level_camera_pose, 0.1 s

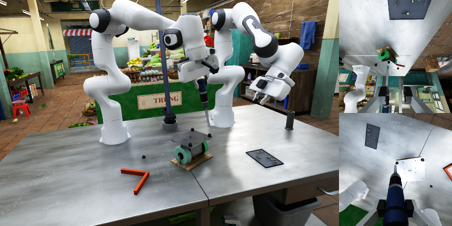R 131 172 919, 17 98 4, -83 17 -54, 31. L 394 265 941, -60 79 -15, 25 1 -97, 27. Camera 541, -1 31 95, 100 5 0
R533543480517598504417517446031 L598566485440579485525501403027

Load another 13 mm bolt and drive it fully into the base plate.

R530545482505600501416505446000 L599566485440579485525501403027
